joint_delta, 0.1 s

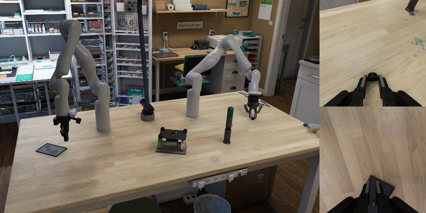R joints -62 24 -12 129 10 28 118, 246 -572 87, 0 0 -100, 97 -25 0, 11. L joints -111 60 -40 98 -1 45 113, 253 723 31, 54 -29 -79, -48 -88 0, 25. Camera 1773 -578 891, -86 33 -39, 35 94 1

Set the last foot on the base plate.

R449542516442500512525500 L501500501501501498500475
